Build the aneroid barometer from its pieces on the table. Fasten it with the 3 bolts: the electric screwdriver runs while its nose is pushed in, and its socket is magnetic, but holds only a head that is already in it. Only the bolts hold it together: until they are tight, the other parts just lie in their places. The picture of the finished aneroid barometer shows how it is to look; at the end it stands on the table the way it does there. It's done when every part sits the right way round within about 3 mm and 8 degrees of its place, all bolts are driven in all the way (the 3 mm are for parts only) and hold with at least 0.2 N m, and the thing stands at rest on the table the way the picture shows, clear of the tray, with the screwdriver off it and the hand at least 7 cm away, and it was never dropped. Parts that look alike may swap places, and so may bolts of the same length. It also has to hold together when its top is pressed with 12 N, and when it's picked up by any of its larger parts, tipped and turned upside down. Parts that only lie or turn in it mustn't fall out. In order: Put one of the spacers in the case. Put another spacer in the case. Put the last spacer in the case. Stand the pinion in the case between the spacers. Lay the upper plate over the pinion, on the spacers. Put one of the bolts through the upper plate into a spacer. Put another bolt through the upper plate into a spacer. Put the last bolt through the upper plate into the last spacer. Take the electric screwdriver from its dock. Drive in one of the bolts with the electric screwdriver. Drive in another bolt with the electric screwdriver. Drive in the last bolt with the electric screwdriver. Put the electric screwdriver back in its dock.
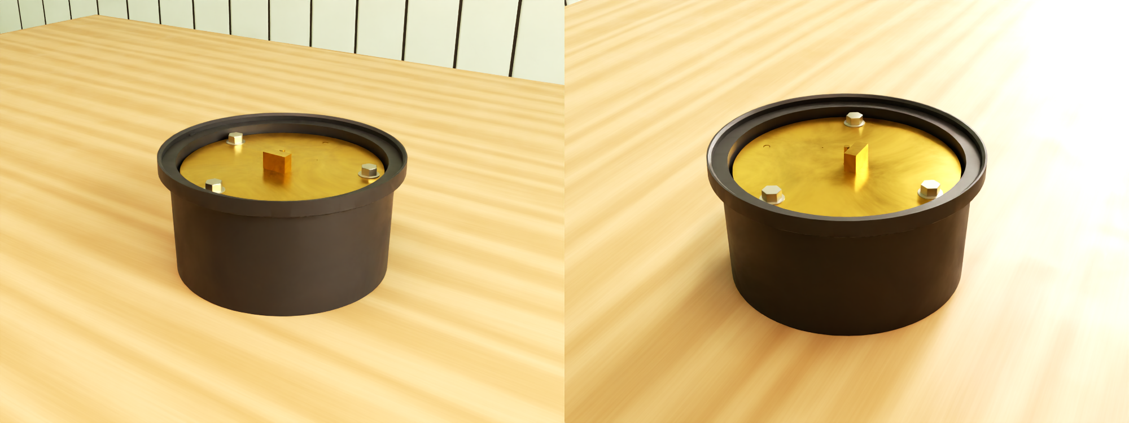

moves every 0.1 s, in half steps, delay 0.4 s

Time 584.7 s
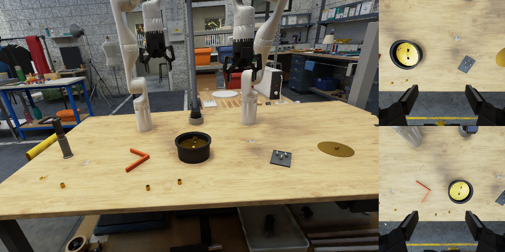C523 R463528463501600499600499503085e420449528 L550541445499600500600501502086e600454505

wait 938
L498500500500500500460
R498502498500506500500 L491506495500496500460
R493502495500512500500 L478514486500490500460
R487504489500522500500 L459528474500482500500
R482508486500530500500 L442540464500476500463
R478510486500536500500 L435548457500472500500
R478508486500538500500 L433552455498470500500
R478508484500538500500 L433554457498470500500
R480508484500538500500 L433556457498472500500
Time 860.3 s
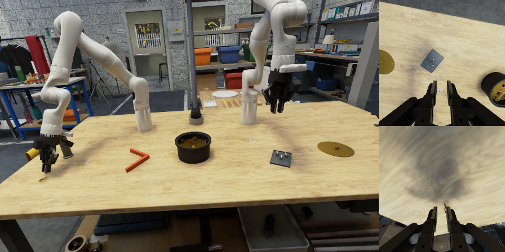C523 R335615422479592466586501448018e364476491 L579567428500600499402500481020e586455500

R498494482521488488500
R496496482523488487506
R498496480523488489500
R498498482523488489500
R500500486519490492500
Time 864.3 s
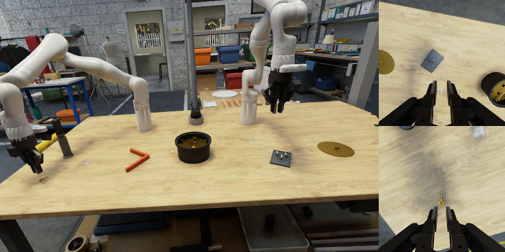C523 R333611414501600499594499466017e348496484 L579567428500600499402500481020e586455500

R500540500
R500526500
R500514498
R500508500
hold
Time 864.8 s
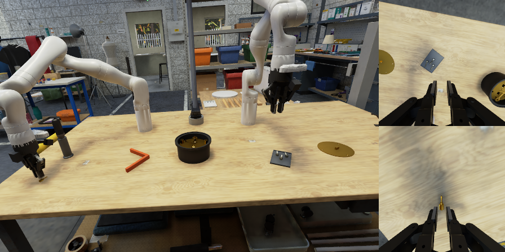C523 R333619414501600499594499466017e346501481 L579567428500600499402500481020e586455500

hold
hold
hold
hold
hold
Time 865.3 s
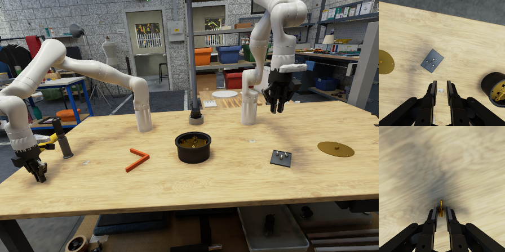C523 R333622414501600499594499466017e346502481 L579567428500600499402500481020e586455500

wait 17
R500500500500500500483
hold
hold
hold
hold
hold
hold
hold
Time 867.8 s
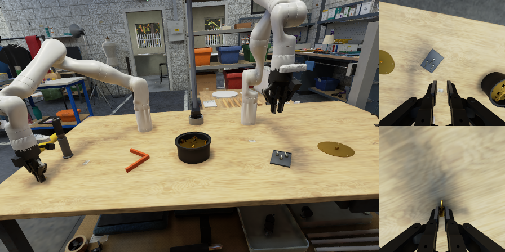C523 R333622414501600499594499466009e346502481 L579567428500600499402500481020e586455500

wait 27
R500498500
R500492500
R500484500
R500476500
R500476500500504500500
R500480500500510500500
R500488500500518500500
R498496502500528500500
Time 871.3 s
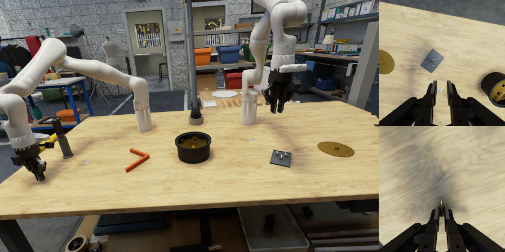C523 R333619414501600499594499466009e347500482 L579567428500600499402500481020e586455500

R498500502500534500500
R498504502500538500500
R498504500500538500500
R498504502500538500500
R498504502500538500500
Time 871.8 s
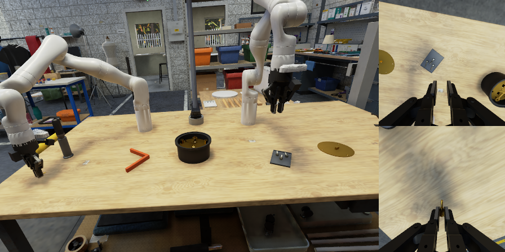C523 R333616415500600499585499448009e349498482 L579567428500600499402500481020e586455500

R500504502500536500500
R498506502500536500500
R496504502500536500500
R498508502500530500500
R500512500500520500500
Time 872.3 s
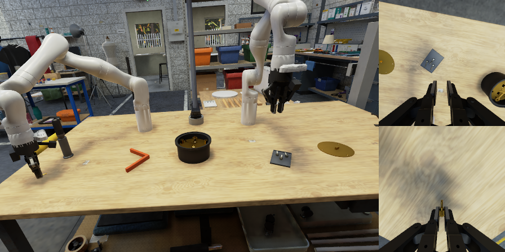C523 R333618416500600499562499422009e351496480 L579567428500600499402500481020e586455500

R500514500500510500500
R500512500
R500506500
hold
hold
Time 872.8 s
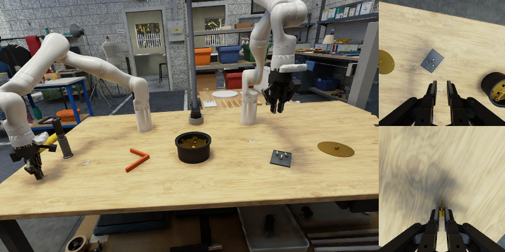C523 R332620416500600499542499409009e352497478 L579567428500600499402500481020e586455500

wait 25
R500502500
R500506500
R500508500
R500506500
hold
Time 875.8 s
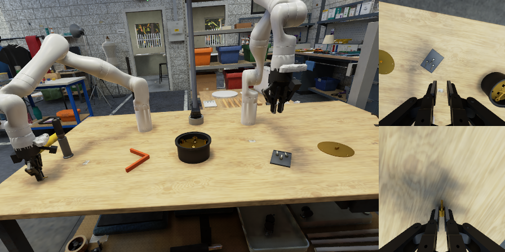C523 R332621416500600499542499409009e352497478 L579567428500600499402500481020e586455500

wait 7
R500500500500502500514
R500500500500502500509
hold
hold
hold
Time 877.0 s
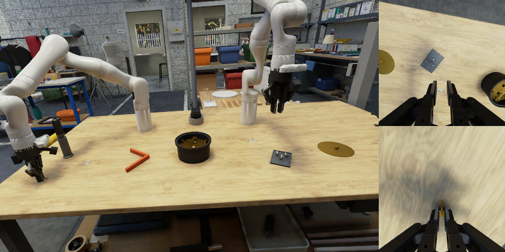C523 R332622416500600499542499409009e352498478 L579567428500600499402500481020e586455500

hold
hold
hold
hold
hold
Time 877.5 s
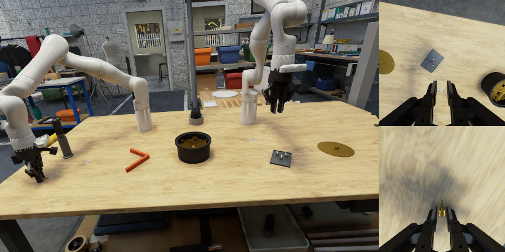C523 R332622416500600499541499409018e352498478 L579567428500600499402500481020e586455500

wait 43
R500498500
R500492500
R500484500
R500476500
R502464502498500502500
R504452502495500509500
R508436501492500517500
R513424505491500525500
R515420506487500532500
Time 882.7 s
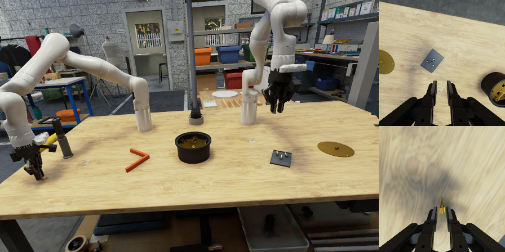C523 R333617417499600498541499409018e353494479 L579567428500600499402500481020e586455500

R517430508486500534500
R517452508488500534500
R515468504487500532500e608450492
R513486505489500529500e612464476
R509496505489500525500e601480471
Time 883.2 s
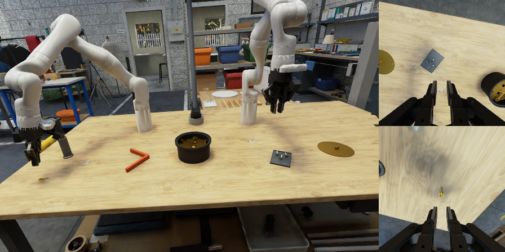C523 R336599418476596488542499409018e371474486 L579567428500600499402500481020e586455500

R511508505490500521500
R511514505492500519500e592504456
R508532501496500515500e594520440
R504548500497500510500
R502560502
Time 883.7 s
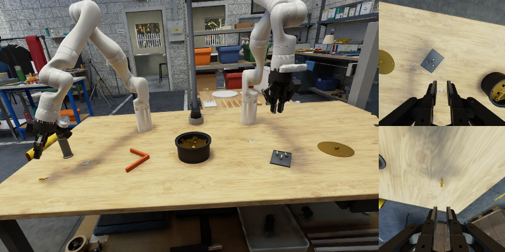C523 R339595419454586479542499409018e396466481 L579567428500600499402500481020e586455500

R502558500498498504500
R500546500
R500528500
R498510498
hold
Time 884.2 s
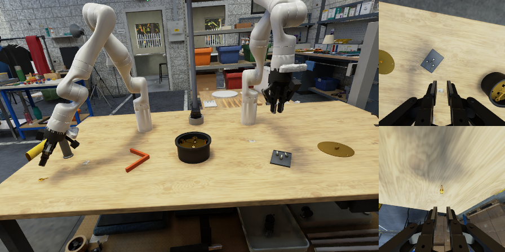C523 R340607420448582476542500409018e415475465 L579567428500600499402500481020e586455500

hold
hold
hold
hold
hold
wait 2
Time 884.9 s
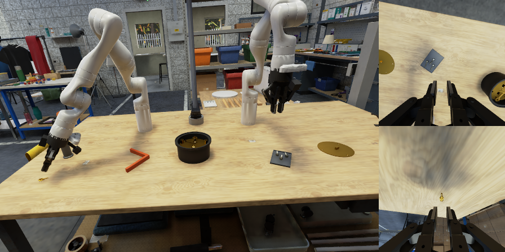C523 R340610420448582475542500409018e420479460 L579567428500600499402500481020e586455500

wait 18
R498508498
R496516496
R492530497
R487538493
R487538495
R491526495500500500500
R496516500
R500512500
hold
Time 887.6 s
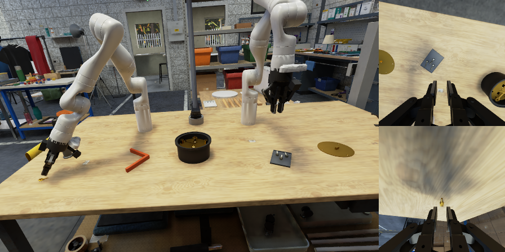C523 R338617419448582476542500409018e423488452 L579567428500600499402500481020e586455500

hold
hold
hold
hold
hold
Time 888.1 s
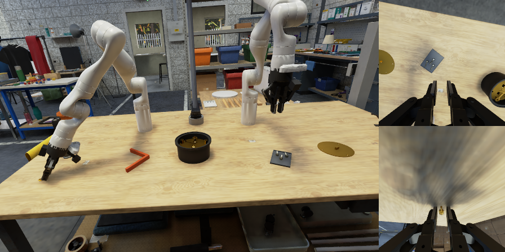C523 R337620418448582476542500409018e424491450 L579567428500600499402500481020e586455500

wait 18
R500502500500500500482
hold
hold
hold
hold
hold
hold
hold
hold
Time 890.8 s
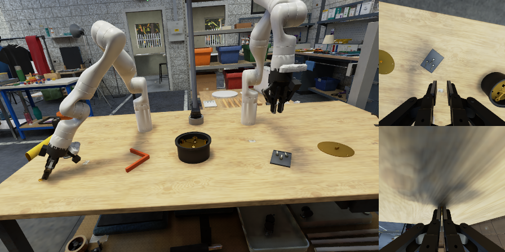C523 R337621418448582476542500409002e424491449 L579567428500600499402500481020e586455500

hold
hold
hold
hold
hold
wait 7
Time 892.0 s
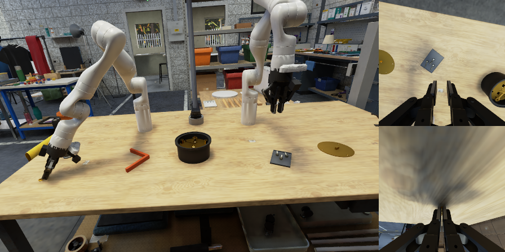C523 R337621418448582476542500409002e424491449 L579567428500600499402500481020e586455500

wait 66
R500492500
R500484500
R500470500
R502458502
R508450503502500498500
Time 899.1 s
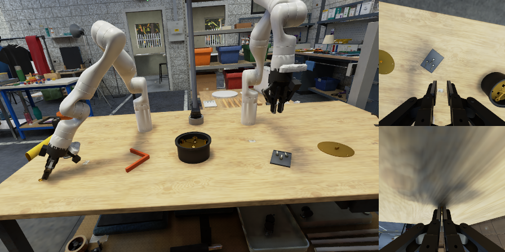C523 R337620418448582476542500409002e424491450 L579567428500600499402500481020e586455500

R521450504503500494500
R537458506505500489500
R553466508506498485500
R566476513508498481500
R578476514510498479500
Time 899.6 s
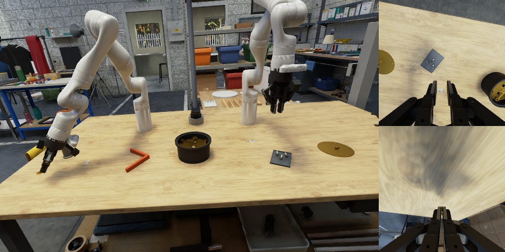C523 R339610419449583476542500409002e413477463 L579567428500600499402500481020e586455500

R588476517511498475500
R596476518513498472500
R597478520513498472500
R598480518513496472500
R596478518513496472500
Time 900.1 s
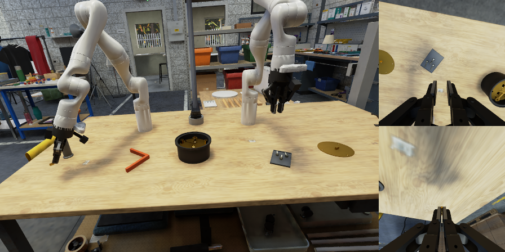C523 R357602422463591481544499410002e399466480 L579567428500600499402500481020e586455500

R596480518513496472500
R596482516513498472500
R598486516513498472500
R600488515513496472500
R598488518515496472500
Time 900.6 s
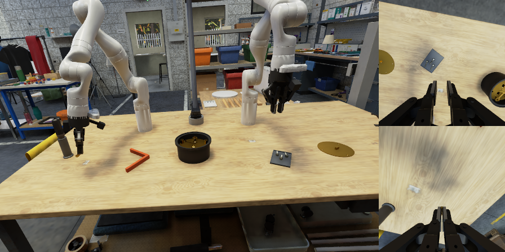C523 R382596427485598491546499411002e394463489 L579567428500600499402500481020e586455500

R597488520515498472500
R599490520513498472500
R601494519513496472500
R600494517515496472500
R600494517515498474500
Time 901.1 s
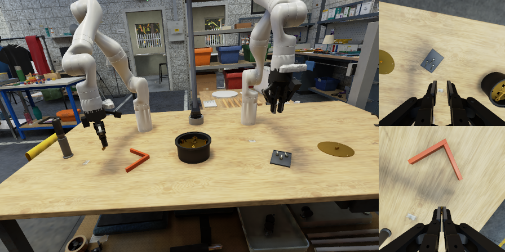C523 R407592432508600503548498412002e391464488 L579567428500600499402500481020e586455500

R601496519515498474500
R598498518513496474500
R597498520515496472500
R599498520515498472500
R598498518513498474500
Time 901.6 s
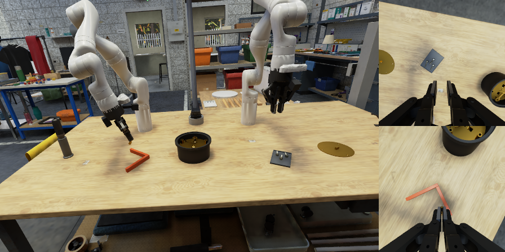C523 R434590437530594515550498414002e389468482 L579567428500600499402500481020e586455500

R598502518513496474500e501540452
R597502520515496474500
R597504520515498474500
R597506520513498474500
R595508520514498476500
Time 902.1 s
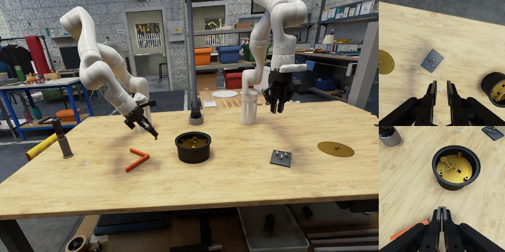C523 R460590442550582528553497415002e387477470 L579567428500600499402500481020e586455500

R589512519514498476500
R580516515514498478500
R553526510508498485500
R529534505505500491500
R510540501
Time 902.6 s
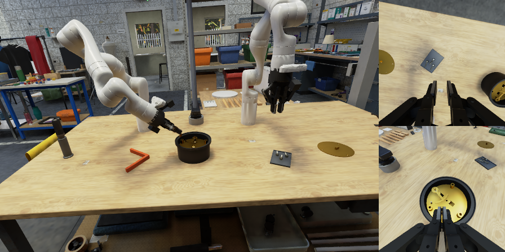C523 R485592447565565540554497416002e388492455 L579567428500600499402500481020e586455500

R502540502
R500528500
R498516500
R500506498
hold
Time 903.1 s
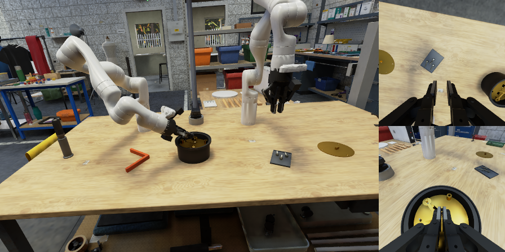C523 R493601449569558544555497416002e389505447 L579567428500600499402500481020e586455500

R500500500
hold
hold
hold
hold
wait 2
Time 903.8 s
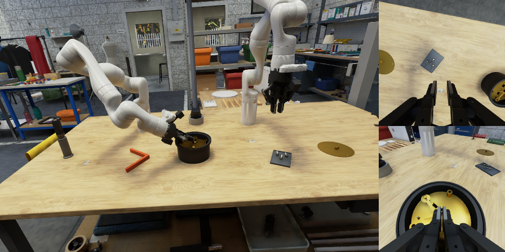C523 R493603449569558543555497416002e389506446 L579567428500600499402500481020e586455500

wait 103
R500500500500504500500
R500500502502514498500
R498502502502518498500
R498506500502516498500
R498506500502512498500
R500508502
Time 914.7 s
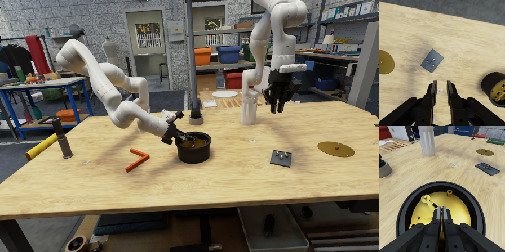C523 R493603449570558542553497415002e387506447 L579567428500600499402500481020e586455500

R500506502
R500504502
R500504502
R500506502
R500506502
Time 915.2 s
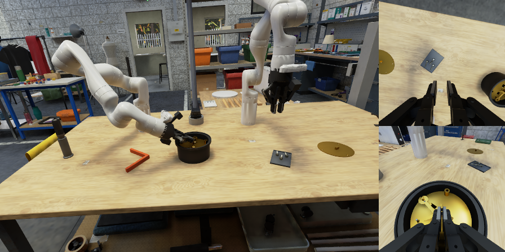C523 R493605450575556535544498410002e383507448 L579567428500600499402500481020e586455500

R500506502
R500506502
R500500500
hold
hold
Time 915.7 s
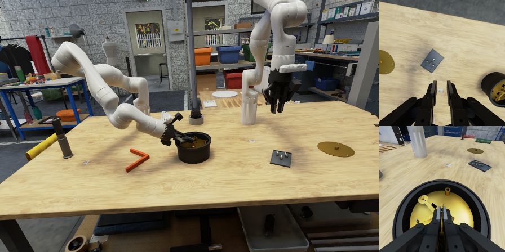C523 R493606450575556535544498410002e382508447 L579567428500600499402500481020e586455500

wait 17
R500498500
R500492498
R500490496
hold
hold
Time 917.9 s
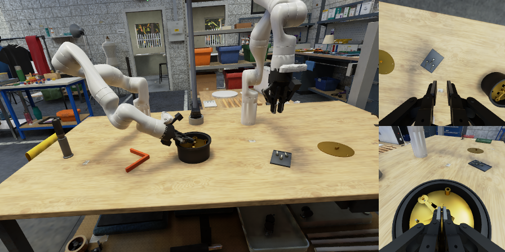C523 R493606450575556535544498410002e383508447 L579567428500600499402500481020e586455500

R500500500
hold
hold
hold
hold
hold
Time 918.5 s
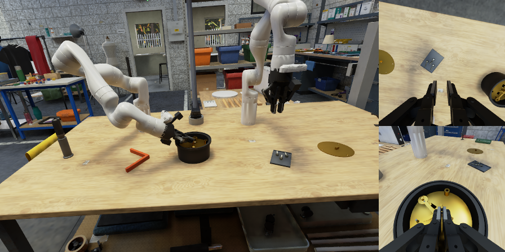C523 R493604449575556535544498410002e383507448 L579567428500600499402500481020e586455500

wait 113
R500500500500502500500
R500502502502510502500
R498502502502512504500
R498502504
R500502502500502502500
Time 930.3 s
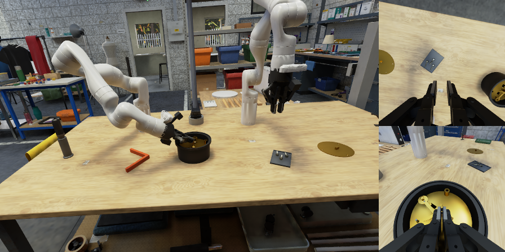C523 R493605449575556535543498410002e383507448 L579567428500600499402500481020e586455500

R500504504
R502504502
R500506502
R500506502
R500506502
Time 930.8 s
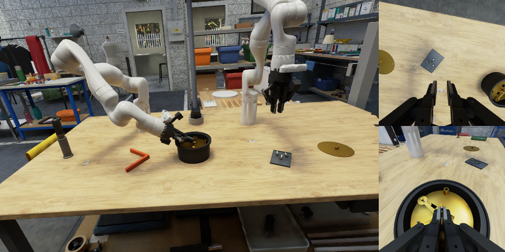C523 R493605450576557531538500408002e382506449 L579567428500600499402500481020e586455500

R500500500
hold
hold
hold
hold
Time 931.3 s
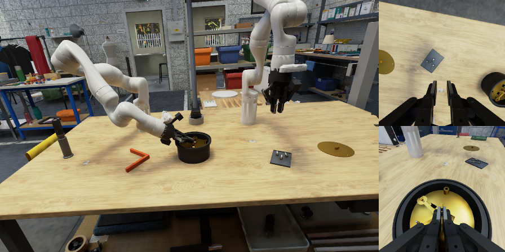C523 R493606450576557531538500408002e382507449 L579567428500600499402500481020e586455500

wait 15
R500494498
R500490496
R500490496
hold
hold
hold
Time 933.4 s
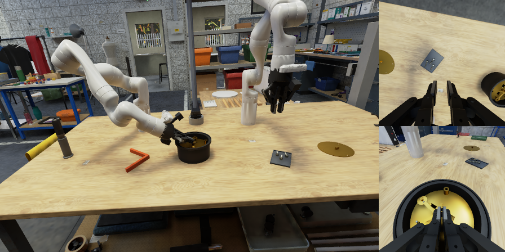C523 R493605450576557531538500408002e382506449 L579567428500600499402500481020e586455500

hold
hold
hold
hold
hold
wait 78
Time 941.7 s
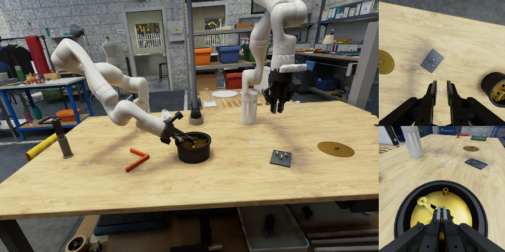C523 R493604450576557531538500408002e382505449 L579567428500600499402500481020e586455500

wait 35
R500498500500494498500
R500496500502488498500
R502496498502484500500
R502498498502482502500
R500504498500486500500
R502508502
R502508502
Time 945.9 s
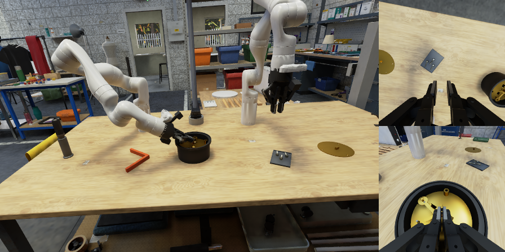C523 R493604449575556536543500410002e384506448 L579567428500600499402500481020e586455500

R502504504
R500504504
R500504502
R500506502
R500506502
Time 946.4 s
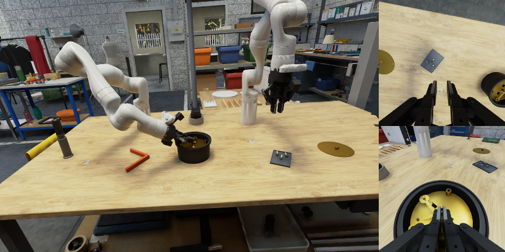C523 R493605449572556541550500413002e387508445 L579567428500600499402500481020e586455500

R500506502
R500500500
hold
hold
hold
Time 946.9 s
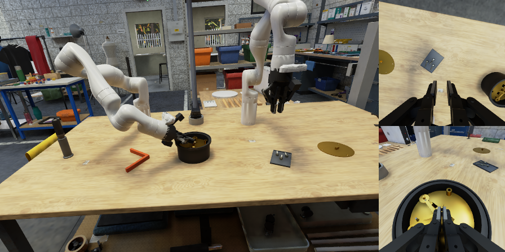C523 R493606450572556541550500413002e386509445 L579567428500600499402500481020e586455500

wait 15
R500498500
R498494498
R498492496
R500494496
hold
hold
hold
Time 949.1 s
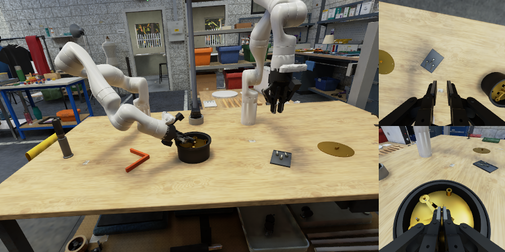C523 R493605449572556541550500413002e386508446 L579567428500600499402500481020e586455500

hold
hold
hold
hold
hold
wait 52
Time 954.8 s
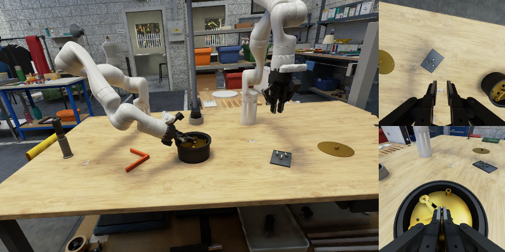C523 R493604449572556541550500413002e387508446 L579567428500600499402500481020e586455500

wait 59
R500500500500502500500
R498500502500512500500
R498500502500522500500
R498500502498532500500
R498500502498534500500
R496500502498532500500
R496502502498526500500
R498502504
